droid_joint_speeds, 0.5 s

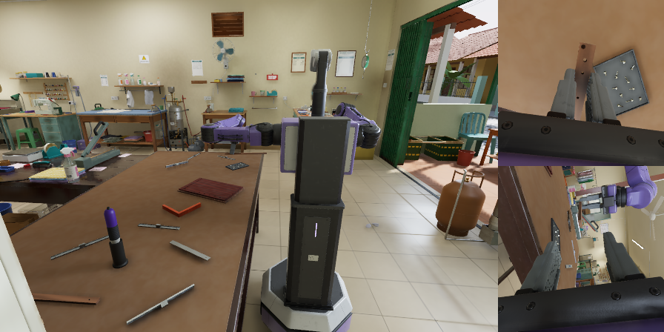R joints 113 -7 17 90 114 -92 -39, 449 102 135, -18 98 1, 0 -1 100, 56. L joints 110 92 73 115 37 124 78, 399 481 145, -4 21 -98, 98 18 -1, 18. Torso joints 680. Base. Camera -1135 196 581, 94 11 -33, 11 -99 0

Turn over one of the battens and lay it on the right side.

[-0.20, -0.14, 0.29, -0.34, -0.18, 0.42, -0.04, 0.40, 0.00, 0.00, -0.01, 0.00, 0.00, -0.01, 0.01, 1.00, 0.004, 0.000, 0.000, 0.000]
